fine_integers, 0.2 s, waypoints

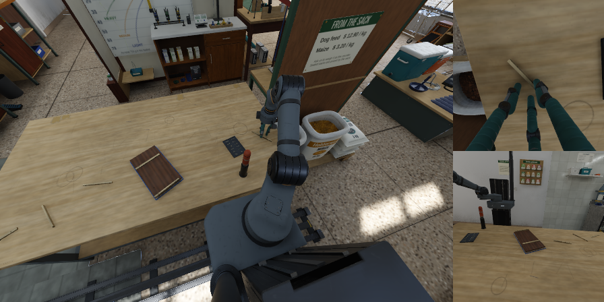R 581 -282 20, 0 0 -100, -62 78 0, 34. Base. Camera 8 148 802, 54 -16 -83, -29 -96 0
58051,-28226,2020,-10316,29660,-44,3423,0,0,0

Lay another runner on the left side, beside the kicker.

58266,-28492,2243,-10321,29659,-33,3426,0,10,0
